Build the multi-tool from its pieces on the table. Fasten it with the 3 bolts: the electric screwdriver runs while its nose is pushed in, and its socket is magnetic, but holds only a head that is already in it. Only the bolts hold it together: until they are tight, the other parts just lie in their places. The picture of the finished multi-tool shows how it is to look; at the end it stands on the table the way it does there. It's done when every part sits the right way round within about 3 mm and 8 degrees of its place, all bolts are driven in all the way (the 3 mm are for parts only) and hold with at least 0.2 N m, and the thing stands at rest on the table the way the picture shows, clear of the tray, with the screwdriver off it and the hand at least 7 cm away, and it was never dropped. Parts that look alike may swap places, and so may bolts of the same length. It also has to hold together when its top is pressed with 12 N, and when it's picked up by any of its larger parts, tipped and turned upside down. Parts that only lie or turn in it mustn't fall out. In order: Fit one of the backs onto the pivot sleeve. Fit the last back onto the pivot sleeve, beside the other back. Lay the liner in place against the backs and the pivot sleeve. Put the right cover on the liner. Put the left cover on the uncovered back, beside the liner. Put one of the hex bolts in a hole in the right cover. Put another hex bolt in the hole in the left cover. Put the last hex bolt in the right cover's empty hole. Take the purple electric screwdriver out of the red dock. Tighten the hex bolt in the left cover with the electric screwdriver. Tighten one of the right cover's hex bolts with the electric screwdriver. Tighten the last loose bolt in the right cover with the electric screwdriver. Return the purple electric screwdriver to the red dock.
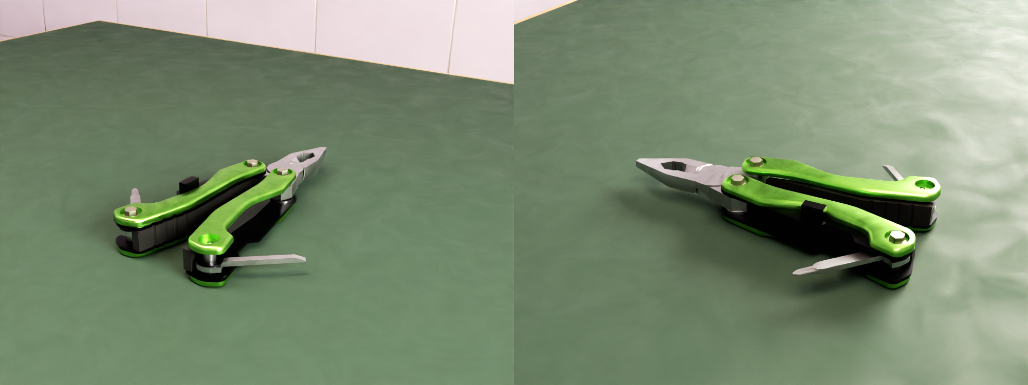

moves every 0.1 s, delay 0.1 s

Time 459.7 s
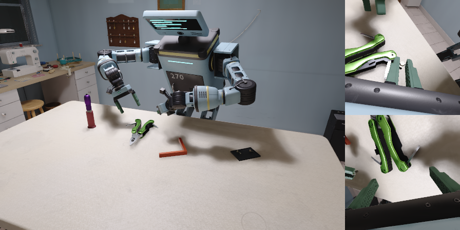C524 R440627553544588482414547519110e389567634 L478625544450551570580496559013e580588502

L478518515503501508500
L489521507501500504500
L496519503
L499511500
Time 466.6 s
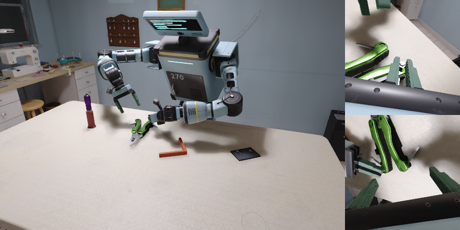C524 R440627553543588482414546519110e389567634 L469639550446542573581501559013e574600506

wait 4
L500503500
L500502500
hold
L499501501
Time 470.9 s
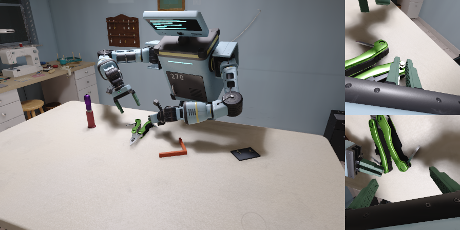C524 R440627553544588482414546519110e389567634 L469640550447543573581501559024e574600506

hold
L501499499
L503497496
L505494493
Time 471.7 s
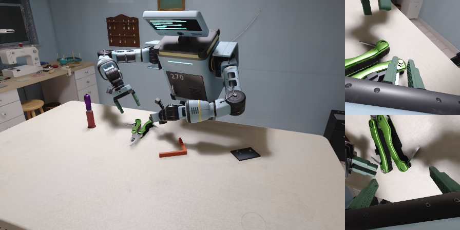C524 R440627553544588482414547519110e389567634 L473634545446543573581501559027e578596504

L506478492
L503487496
L501494498
hold
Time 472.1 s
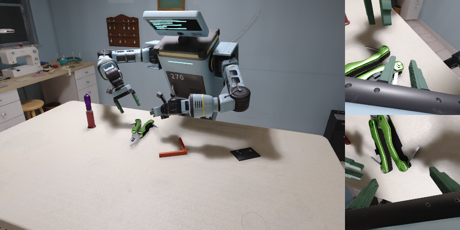C524 R440627553544588482414547519110e389567634 L475626542446543573581501559029e581592503

hold
hold
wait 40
L503500498499500499504
L509500494498500497500
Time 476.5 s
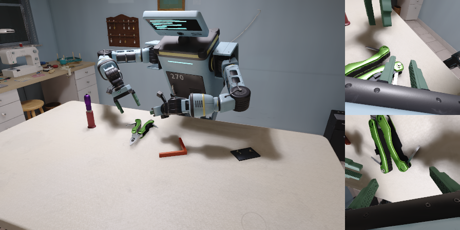C524 R440627553544588482414547519110e389567634 L475626542447544573581501559034e581592503

L520501487495500495500
L533502479492500493500
L543502473489499491500e533473497
L547502471488499490500
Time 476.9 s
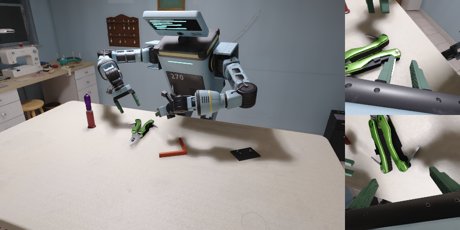C524 R440627553544588482414547519110e389567634 L488627534451556566580499560033e591584501

L548502471488499489505
L548504471488499488500
L547503471488500488500
L548502471488500489500e529481507
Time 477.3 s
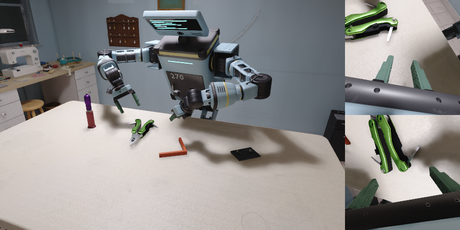C524 R440627553544588482414547519110e389567634 L509628521461575554579497561038e605575503

L548502471488499489500
L548501471488499489500
L547500471488499489500
L548500469487499489504e525488513
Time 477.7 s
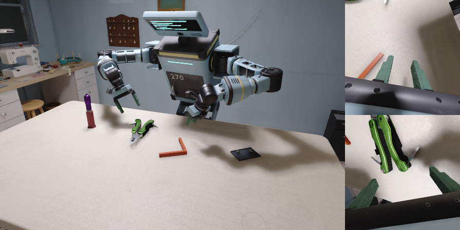C524 R440627553544588482414547519110e388567634 L529628508473588538577496563038e618569508

L549500469487499489500
L549500469487499489500
L549501470488499490500
L548500470488499490500
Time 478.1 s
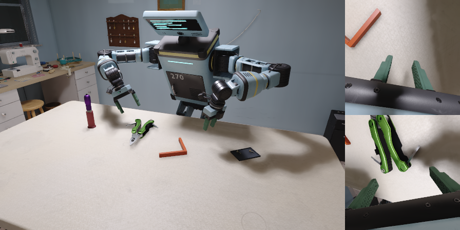C524 R440627553544588482414547519110e389567634 L551628495486597520576497565042e628566514

L549500470487498489500
L549500470487498489500
L546504472487499490505
L536514477490499492500
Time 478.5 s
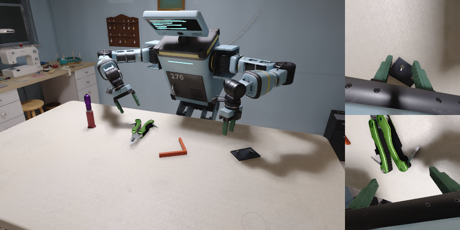C524 R440627553544588482414547519110e389567634 L571629482501600501574499568043e637565521

L525521484493499494500
L512523492
L504518498
L500509500
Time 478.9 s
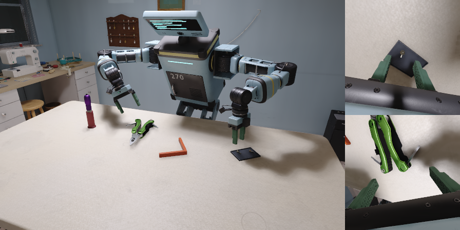C524 R440627553544588482414546519110e389567634 L578638478506600495573499568047e638567522

hold
L500500500499500500503
hold
L500500500500500500496
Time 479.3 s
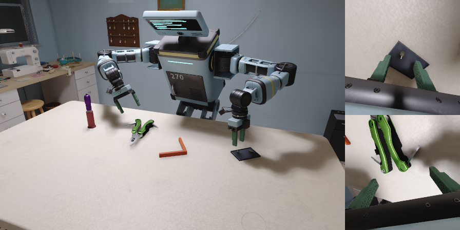C524 R440627553544588482414546519110e389567634 L578638478506600494573499568050e638567522

hold
hold
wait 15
L500503500500500500487
L500511500e498498498
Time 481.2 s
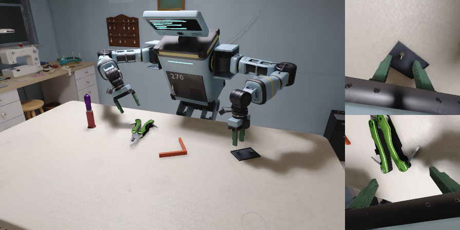C524 R440627553544588482414546519110e389567634 L578639478506600495573499568040e638567522

L500518500500501500482
L500520500
L500521501500501500500
L500517500
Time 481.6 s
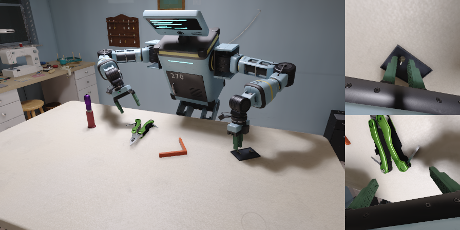C524 R440627553544588482414547519110e389567634 L578647478506600495574499567022e636568521

L500512500
hold
L500501500500500500503
L500501500500500500477
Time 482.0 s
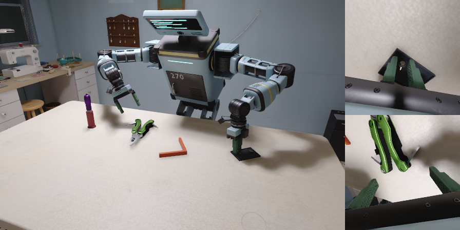C524 R440627553544588482414547519110e389567634 L578650478506600495574499567025e636569521

hold
hold
hold
hold
L500501500
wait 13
L500500500
L500493499
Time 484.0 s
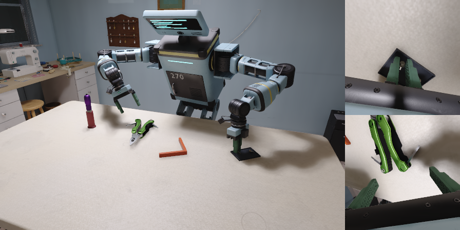C524 R440627553544588482414547519110e389567634 L578650478506600495574499567013e636569521

L500482499
L496468501
L488462504501500502500
L472467508503498507500
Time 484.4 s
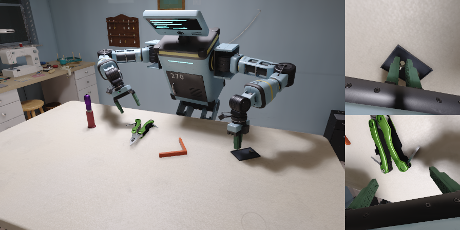C524 R440627553544588482414546519110e389567634 L577640478505600494574500567013e637567522

L458479512506496512500
L449489515507495514500e486497487
L447495516507495514500
L447496515507496514500
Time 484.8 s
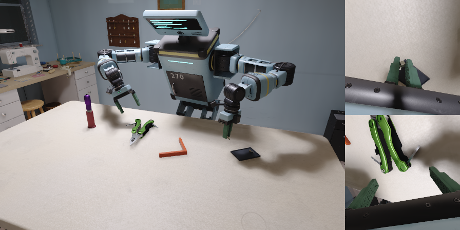C524 R440627553544588482414546519110e389567634 L559632484488599502569506572013e632566517

L447497515508496514500
L447498514508495514500e480502485
Re499501501 L446499515508496514500
L447496515507496513500
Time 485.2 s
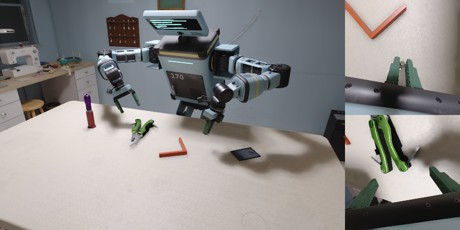C524 R440627553544588482414546519110e388568634 L535631490468594512563511577013e623567510

L447495515508496513500
L449497515508496513500
L450496515508496513500
L449495516509496513500
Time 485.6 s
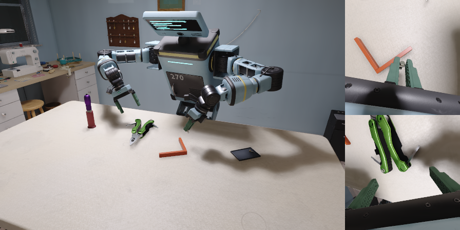C524 R440627553543588482414546519110e388567634 L513629497451584521556512582013e612571505

L448495516509496513500
L449495515509497513500
L450496514509497513500
L450496514509497513500e470516495
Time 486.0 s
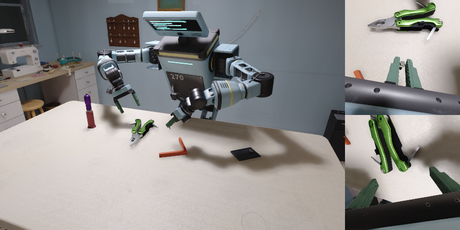C524 R440627553543588482414546519110e388567634 L490627504435570529549510586013e600578502

L450495515509497513500
L450496515510497512500
L450497514510497512500
L450498513510498513500
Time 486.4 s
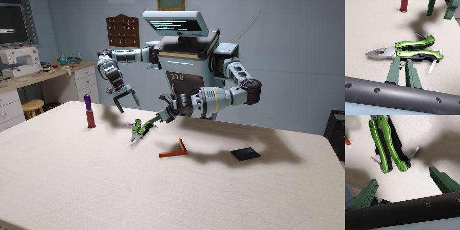C524 R440627553543588482414546519110e388567634 L469625511422552535544505589013e585587501

L453502513510498512500
L465511509507498509500
L477518506504499505500
L489520503
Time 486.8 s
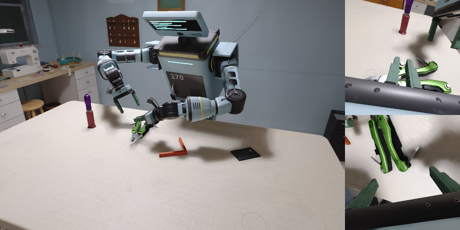C524 R440627553543588482414546519110e388567634 L451627515415535539542500591013e573600506

L496517501
L500510499
L500504500500500501500
hold
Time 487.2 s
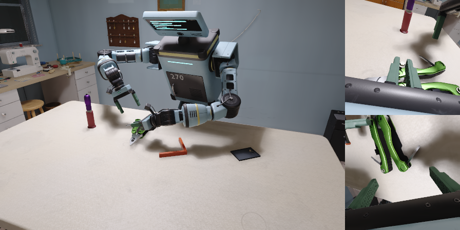C524 R440627553543588482414546519110e388567634 L449633516414534539541500591013e571604508

L500500500500500500500
hold
hold
hold
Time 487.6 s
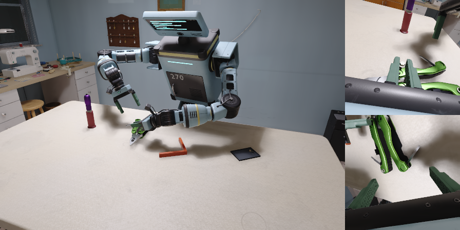C524 R440627553544588482414546519110e388567634 L449633516414534539541500591013e571604508

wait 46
L500501501
L500504501501500499500
L499508501
L498510501502500499500
L499509500
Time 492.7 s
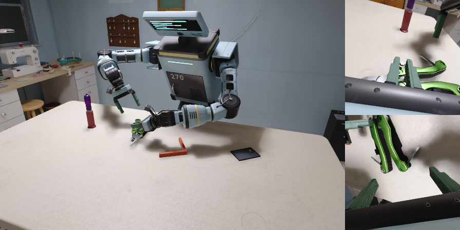C524 R440627553544588482414546519110e388567634 L449635516415534539541499591013e570605509

L500506500
L500503500
L500503500
L500504500
